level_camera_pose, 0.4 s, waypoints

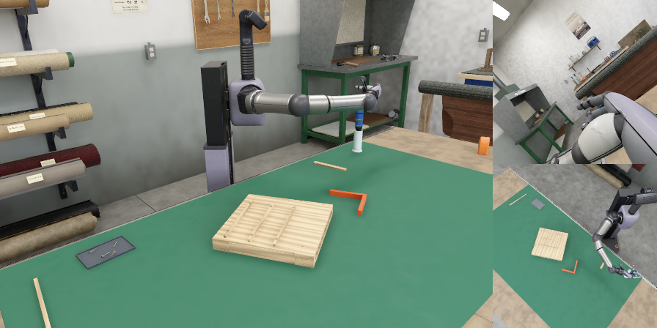R 528 330 1742, -25 -8 97, 97 -2 25, 61, tips 13 -10 103, 13 89 103, 5 37 63, -9 34 56. Base. Camera 654, -2 37 93, 100 4 0
R632583686475492597597498525061t500500500i500500500m500500500r500500500 B500500500

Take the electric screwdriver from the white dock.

R632583685475492597597498525061t500501500 B498517500
